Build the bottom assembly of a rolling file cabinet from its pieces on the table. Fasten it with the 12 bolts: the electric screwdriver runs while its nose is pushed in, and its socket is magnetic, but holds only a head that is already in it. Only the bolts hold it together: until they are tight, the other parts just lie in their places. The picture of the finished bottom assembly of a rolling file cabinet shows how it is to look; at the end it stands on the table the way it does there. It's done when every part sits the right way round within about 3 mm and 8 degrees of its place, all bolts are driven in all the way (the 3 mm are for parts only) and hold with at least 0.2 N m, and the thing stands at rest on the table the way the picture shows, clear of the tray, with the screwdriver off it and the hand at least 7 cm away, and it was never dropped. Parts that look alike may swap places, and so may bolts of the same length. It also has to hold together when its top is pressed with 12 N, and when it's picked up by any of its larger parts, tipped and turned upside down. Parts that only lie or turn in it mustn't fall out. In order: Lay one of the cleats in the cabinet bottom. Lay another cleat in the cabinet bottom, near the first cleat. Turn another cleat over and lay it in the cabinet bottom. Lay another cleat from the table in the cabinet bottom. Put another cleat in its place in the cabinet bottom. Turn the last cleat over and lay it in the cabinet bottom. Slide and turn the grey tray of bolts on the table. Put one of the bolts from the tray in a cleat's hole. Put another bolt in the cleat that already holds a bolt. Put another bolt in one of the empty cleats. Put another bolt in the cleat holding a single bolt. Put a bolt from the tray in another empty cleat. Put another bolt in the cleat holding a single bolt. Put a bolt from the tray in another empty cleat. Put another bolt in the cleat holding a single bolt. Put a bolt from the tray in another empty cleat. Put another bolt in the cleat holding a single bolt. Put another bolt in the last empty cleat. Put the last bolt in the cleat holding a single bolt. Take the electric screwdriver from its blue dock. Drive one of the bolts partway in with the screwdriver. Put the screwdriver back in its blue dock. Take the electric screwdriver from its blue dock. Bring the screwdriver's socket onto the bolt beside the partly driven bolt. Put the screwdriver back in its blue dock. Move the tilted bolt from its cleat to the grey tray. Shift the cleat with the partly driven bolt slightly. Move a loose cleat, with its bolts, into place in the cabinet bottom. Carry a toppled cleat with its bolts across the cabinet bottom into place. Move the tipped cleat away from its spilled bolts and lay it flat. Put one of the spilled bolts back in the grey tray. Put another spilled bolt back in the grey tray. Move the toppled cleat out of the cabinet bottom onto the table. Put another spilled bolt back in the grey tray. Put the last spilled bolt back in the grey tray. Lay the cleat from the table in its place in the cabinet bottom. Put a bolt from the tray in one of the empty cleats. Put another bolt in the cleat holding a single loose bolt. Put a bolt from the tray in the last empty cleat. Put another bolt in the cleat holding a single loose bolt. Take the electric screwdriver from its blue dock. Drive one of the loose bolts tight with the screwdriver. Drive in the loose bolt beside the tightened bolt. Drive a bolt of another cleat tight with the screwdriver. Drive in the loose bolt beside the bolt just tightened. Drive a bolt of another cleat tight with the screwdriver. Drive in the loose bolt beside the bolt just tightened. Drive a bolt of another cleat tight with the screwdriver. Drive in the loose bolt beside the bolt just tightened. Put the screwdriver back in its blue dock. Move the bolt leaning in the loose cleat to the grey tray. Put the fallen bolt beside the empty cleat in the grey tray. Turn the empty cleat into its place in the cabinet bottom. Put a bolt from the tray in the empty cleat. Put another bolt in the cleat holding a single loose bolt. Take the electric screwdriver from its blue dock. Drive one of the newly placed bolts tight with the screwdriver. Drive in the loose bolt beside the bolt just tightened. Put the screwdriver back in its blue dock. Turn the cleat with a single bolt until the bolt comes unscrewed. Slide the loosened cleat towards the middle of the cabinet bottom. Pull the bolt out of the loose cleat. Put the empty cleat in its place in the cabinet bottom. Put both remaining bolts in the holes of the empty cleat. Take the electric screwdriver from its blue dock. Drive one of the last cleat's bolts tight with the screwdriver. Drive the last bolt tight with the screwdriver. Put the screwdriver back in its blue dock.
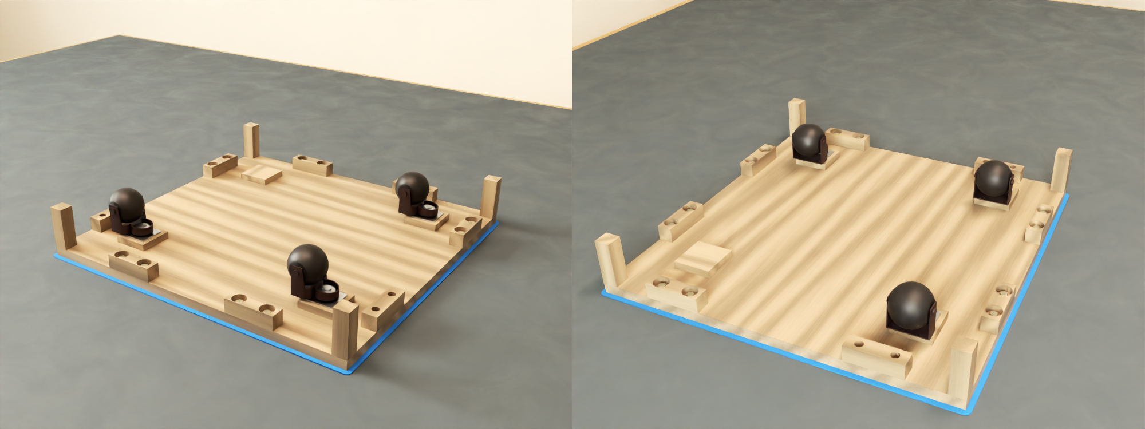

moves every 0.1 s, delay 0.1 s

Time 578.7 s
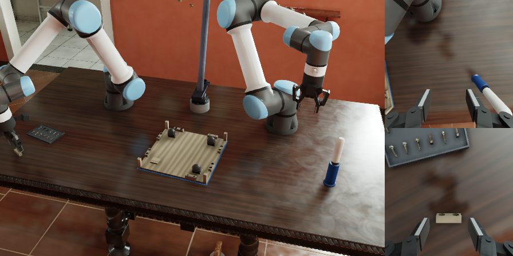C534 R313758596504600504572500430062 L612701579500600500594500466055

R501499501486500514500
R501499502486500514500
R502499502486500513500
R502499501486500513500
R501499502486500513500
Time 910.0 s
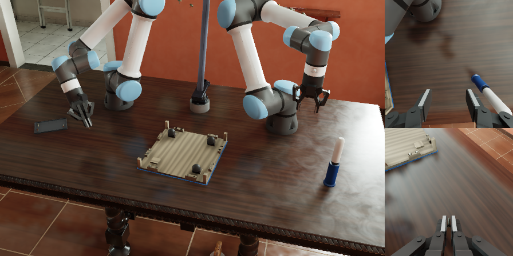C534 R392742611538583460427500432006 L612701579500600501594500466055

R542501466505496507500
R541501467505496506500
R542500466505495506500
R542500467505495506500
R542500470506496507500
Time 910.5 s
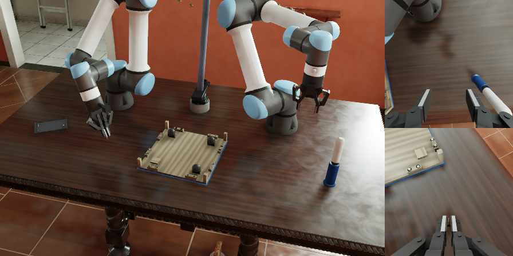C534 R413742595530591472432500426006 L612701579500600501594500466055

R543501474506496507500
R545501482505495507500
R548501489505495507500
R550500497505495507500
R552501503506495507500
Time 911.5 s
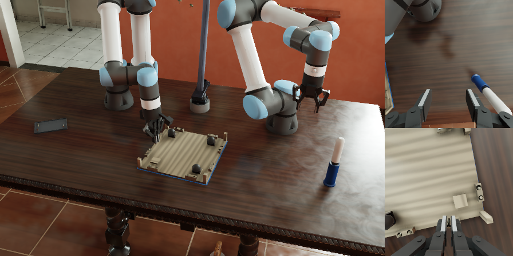C534 R469743588504600497447499415006 L612701579500600501594500466055

R551501505505495507500
R551501504505495507500
R551500505505496508500
R552501507504496508500
R552503508504495508500
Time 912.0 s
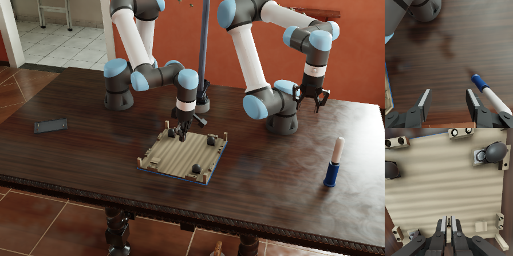C534 R497743591488599505454499411006 L612701579500600500594500466055

R551507508504495508500
R551510509504495508500
R550512511504496508500
R548513512504496508500
R542512511503496507500
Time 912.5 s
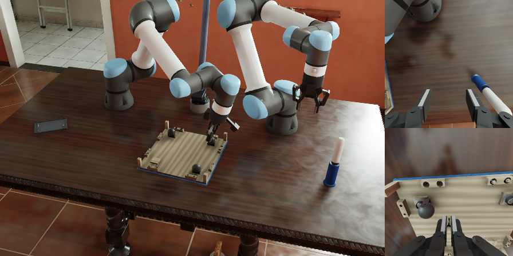C534 R525748596472595511462499407006 L612701579500600500594500466055

R534510509502497506500
R524507506502498503500
R514505503502499502500
R507502501
hold
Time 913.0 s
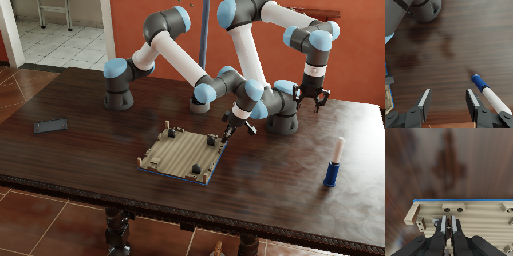C534 R536752599465593513465500406006 L612701579500600500594500466055

hold
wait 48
R500501501
R500503501
R500505501
R500505501
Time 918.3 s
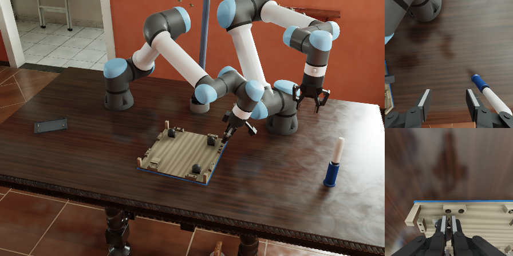C534 R536752599465593513465500406006 L612701579500600500594500466055

R500505501
R499505501
R499506501
R500506500
R500506500
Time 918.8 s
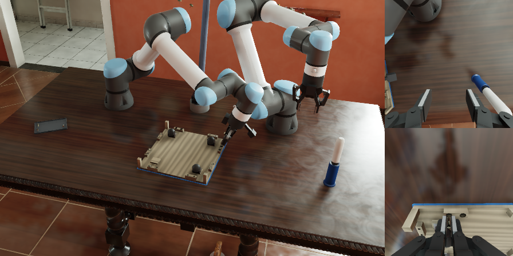C534 R536755600465593513465500406006 L612701579500600500594500466055

R500506500
R500505500
R500505500
hold
R500500500
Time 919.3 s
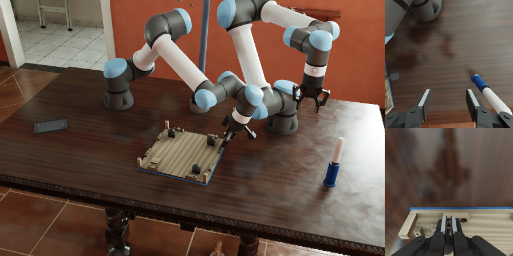C534 R536758600465593513465500406006 L612701579500600500594500466055

hold
hold
hold
hold
hold
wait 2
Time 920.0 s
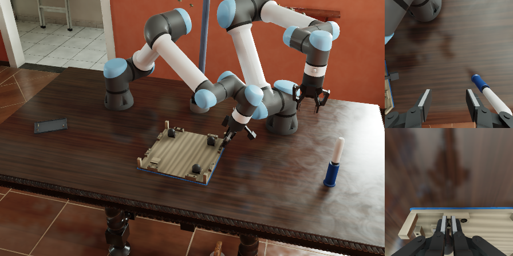C534 R536758600465593513465500406006 L612701579500600500594500466055

hold
R501500500
R502501500
R501501499
hold
R499501499
R498501499
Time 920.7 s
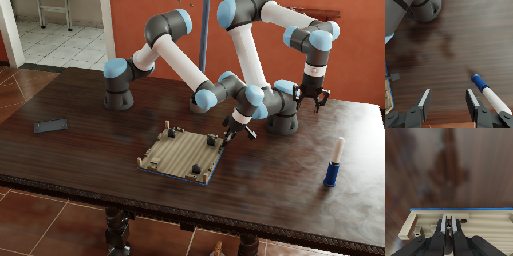C534 R537758599465593513465500406006 L612701579500600500594500466055

R498501500
R499500501
R500499502
R501500502
R502500501
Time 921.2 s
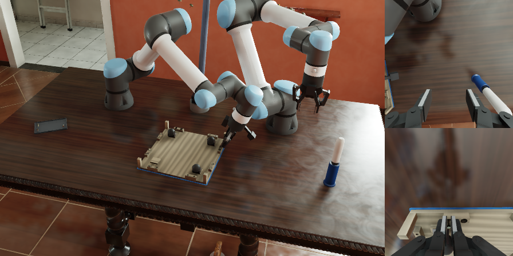C534 R536758600465593513465500406006 L612701579500600500594500466055

R502500499
hold
R499501499
R499502500
R499503500
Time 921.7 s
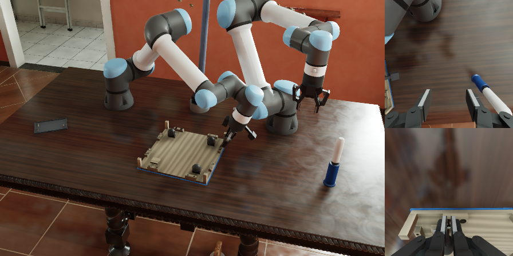C534 R537758599465593513465500406006 L612701579500600500594500466055

hold
R498503500
hold
hold
hold
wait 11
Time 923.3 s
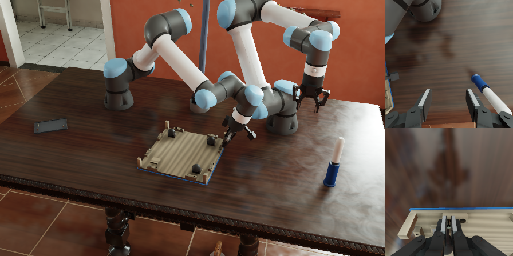C534 R536758599465593513465500406006 L612701579500600500594500466055

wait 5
R499503501
R500501502
R499501502
hold
R499500499
R500500498
R501500498
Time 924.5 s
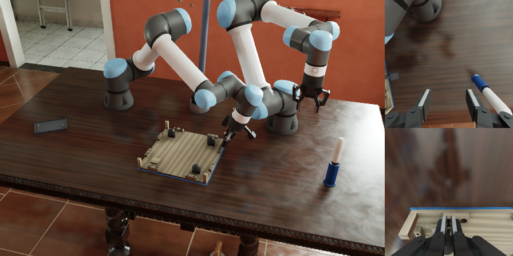C534 R536758600465593513465500406006 L612701579500600500594500466055

R502501499
R502501500
R502501502
R500501503
R498501503
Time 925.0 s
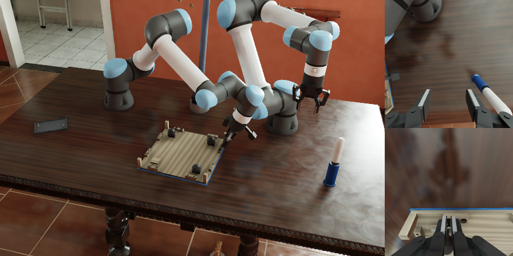C534 R537758600465593513465500406006 L612701579500600500594500466055

R498501501
hold
R499502498
R499503498
hold
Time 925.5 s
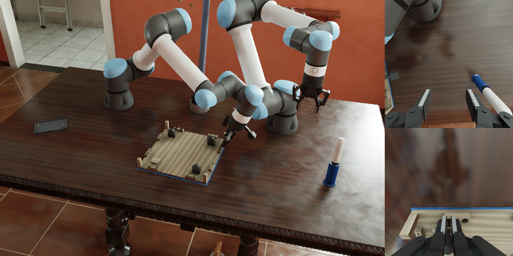C534 R536758600465593513465500406006 L612701579500600500594500466055

R500500500
hold
hold
hold
hold
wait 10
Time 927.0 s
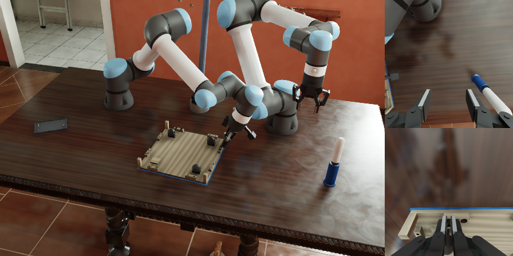C534 R536758600465593513465500406006 L612701579500600500594500466055

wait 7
R500501498
hold
R499501499
R499501501
hold
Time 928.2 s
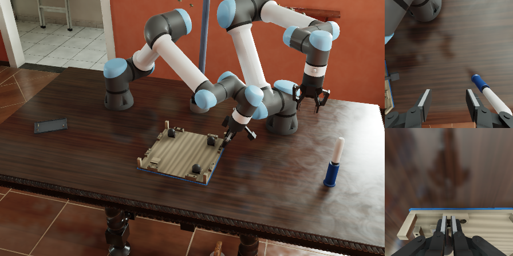C534 R536758599465593513465500406006 L612701579500600500594500466055

R501500501
R501499501
R501500501
R501500499
hold
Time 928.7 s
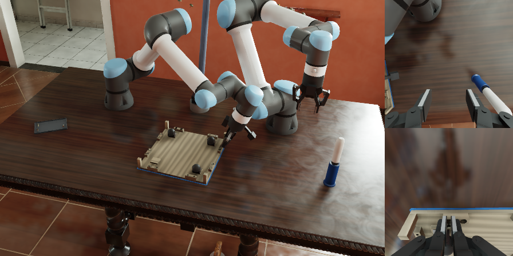C534 R536758600465593513465500406006 L612701579500600500594500466055

R500500499
hold
hold
R500501501
hold
R499501500
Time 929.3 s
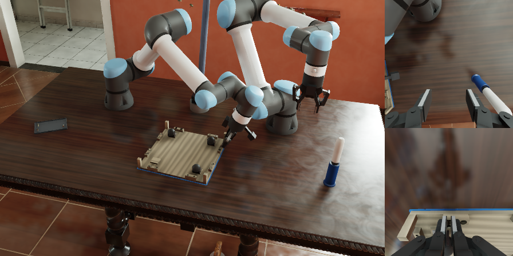C534 R537758600465593513465500406006 L612701579500600500594500466055

hold
R499500500
hold
hold
hold
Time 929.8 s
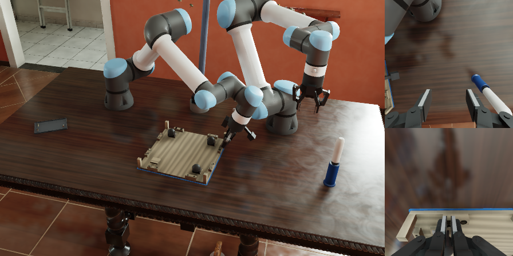C534 R536758600465593513465500406006 L612701579500600500594500466055

hold
hold
hold
R500500500500500500514
R500500500500500500505
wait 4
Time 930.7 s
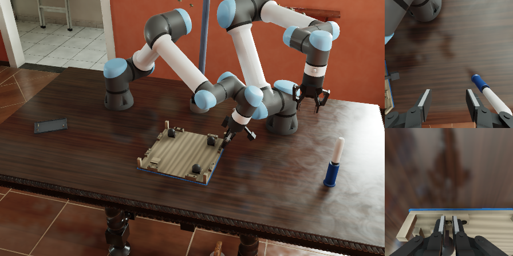C534 R536758600465593513465500406011 L612701579500600500594500466055

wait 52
R500499500
R500497500
R499492500
R496483500500501499500
R491475500499503497515
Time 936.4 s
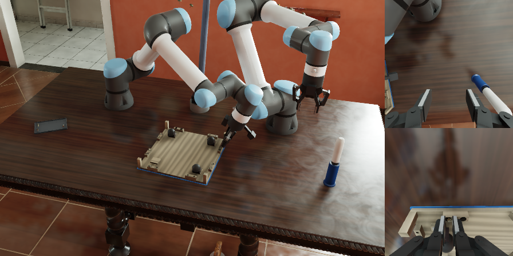C534 R535755600466593513465500406011 L612701579500600500594500466055

R483472500498504495500
R474473500497505494500
R464480501496507493500
R456488502495507493500
R450495503495507493500
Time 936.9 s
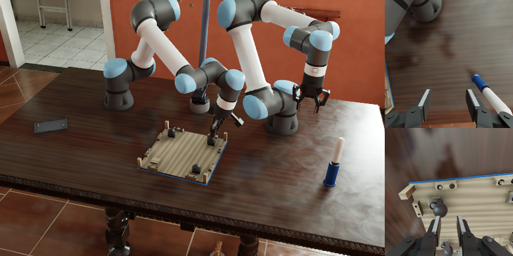C534 R519743600478597510455499411026 L612701579500600500594501466055

R447498502495507493500
R447500502495507493500
R448500502495507493500
R449501503495507493500
R449501503494507494500
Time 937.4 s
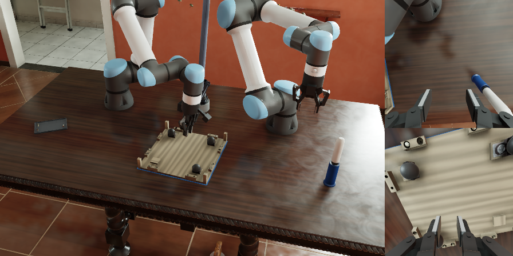C534 R491743602493600502443498418026 L612701579500600500594501466055

R448501503494507494500
R448500503494507494500
R446500502493506494500
R446500502493506495500
R445500503494507495500
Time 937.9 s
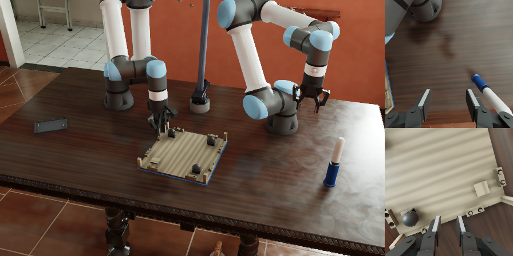C534 R465743603504600491434496425026 L612701579500600500594501466055

R447499502494507495500
R448499501493507496500
R448499501493507496500
R447500502493507496500
R447500504493506496500
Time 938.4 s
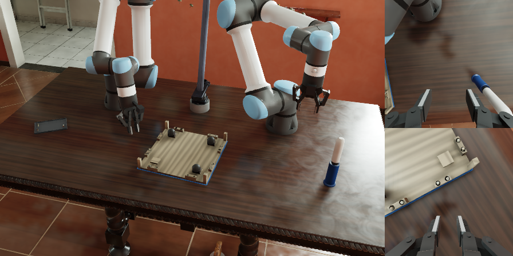C534 R433742605513596476424494436026 L612701579500600500594501466055

R447500509493507496500
R450500513493507496500
R450500517492507496500
R451500520492507497500
R451500522493507497500
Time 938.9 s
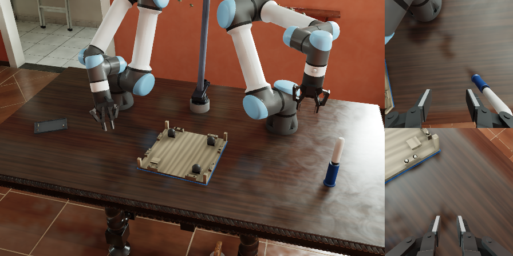C534 R405742613517590460416492447026 L612701579500600500594500466055

R451501522493506497500
R451500522493506497500
R451499522493507497500
R451498521493507497500
R451498521492506497500
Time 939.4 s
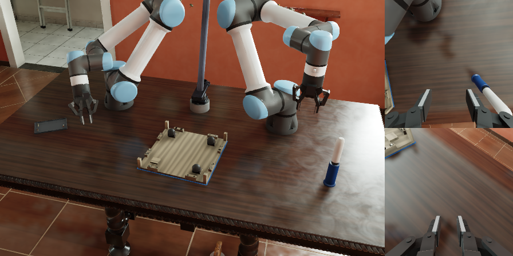C534 R382743624516583446410490458026 L612701579500600500594500466055

R451498522492506498500
R450498522492506498500
R450499522492506497500
R450499523492506498500
R451500523492506499500
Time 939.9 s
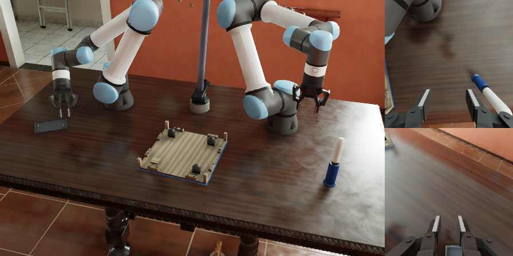C534 R352742637513571431405489471026 L612701579500600500594501466055

R451500522492507499500
R451502521492507499500
R454505520492506499500
R460513519491506499500
R467520516491506500500
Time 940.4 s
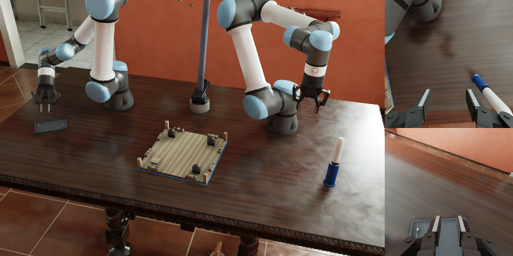C534 R329743648507560421402487482026 L612701579500600500594501466055

R476527511492506500500
R484528507494505500500
R491522503496504501500
R496513501498503501500
R499506500
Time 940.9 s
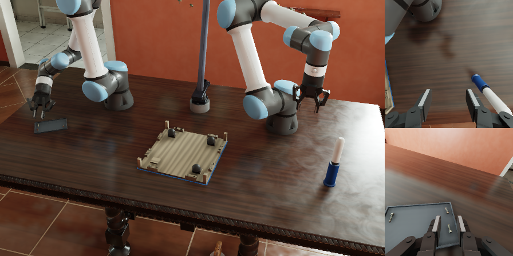C534 R319756652500550413401486492026 L612701579500600500594500466055

hold
hold
hold
hold
hold
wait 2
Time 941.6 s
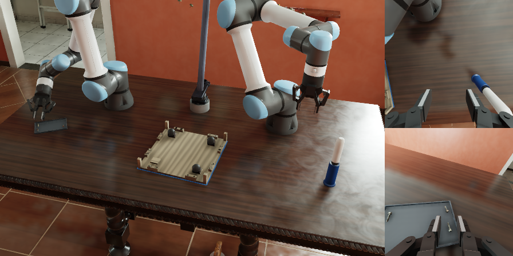C534 R319757652499550413401486492026 L612701579500600500594500466055

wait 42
R500501499500500500484
R500502496
R501502492
R502503486
R502505481
R502506480
